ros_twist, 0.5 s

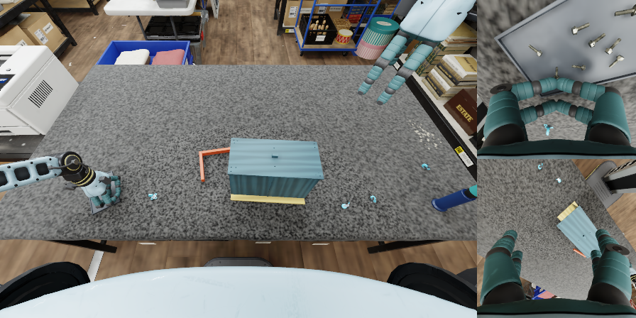R 453 -292 1209, 0 0 -100, -70 71 0, 112, tips 19 -66 131, 19 66 131, -19 66 131, -19 -66 131. L 379 455 763, -4 -16 -99, 99 13 -7, 0, tips 19 6 109, 19 -6 109, -19 -6 109, -19 6 109. Base. Head 0 58. Camera 122 1 1438, 53 0 -85, 0 -100 0

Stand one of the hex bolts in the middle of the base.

right_twist: {linear: {x: 0.000, y: 0.000, z: 0.000}, angular: {x: 0.00, y: 0.00, z: 0.00}}
right_gripper: {position: 0.112}
right_thumb: {thumb_x: 0.000, thumb_y: 0.000, thumb_z: 0.000}
right_index: {index_x: 0.000, index_y: 0.000, index_z: 0.000}
right_middle: {middle_x: 0.000, middle_y: 0.000, middle_z: 0.000}
right_ring: {ring_x: 0.000, ring_y: 0.000, ring_z: 0.000}
left_twist: {linear: {x: 0.001, y: -0.018, z: 0.034}, angular: {x: 0.00, y: 0.00, z: 0.00}}
left_gripper: {position: 0.000}
left_thumb: {thumb_x: 0.000, thumb_y: 0.000, thumb_z: 0.000}
left_index: {index_x: 0.000, index_y: 0.000, index_z: 0.000}
left_middle: {middle_x: 0.000, middle_y: 0.000, middle_z: 0.000}
left_ring: {ring_x: 0.000, ring_y: 0.000, ring_z: 0.000}
cmd_vel: {linear: {x: 0.000, y: 0.000}, angular: {z: 0.000}}
head: {pan: 0.00, tilt: 0.00}
